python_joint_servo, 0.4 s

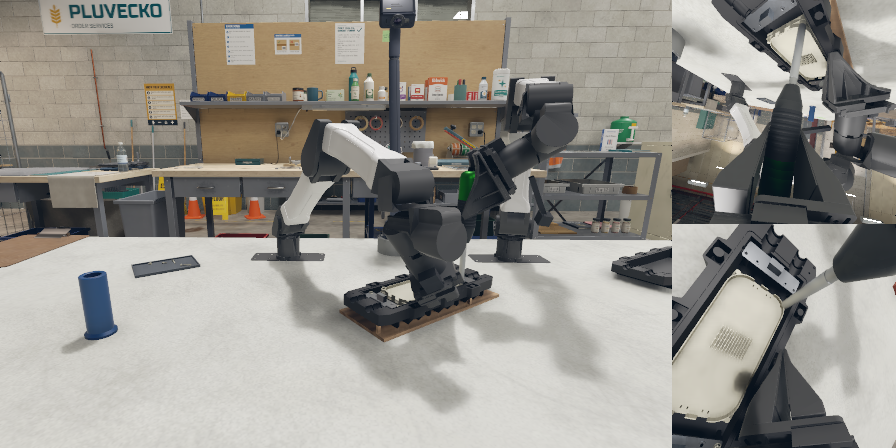R joints 31 51 59 65 53 42, 390 47 53, -24 55 -80, 23 83 51, 2. L joints 18 4 97 66 34 -74, 334 87 181, -13 -83 -54, 99 -15 0, 35. Camera 1019 -143 312, -97 -3 -22, -3 100 0
right.servo_j([0.546, 0.882, 1.027, 1.129, 0.932, 0.740])
right.gripper.move(0.002)
left.servo_j([0.313, 0.070, 1.688, 1.144, 0.589, -1.283])
left.gripper.move(0.035)

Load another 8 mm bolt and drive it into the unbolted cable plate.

left.gripper.move(0.025)
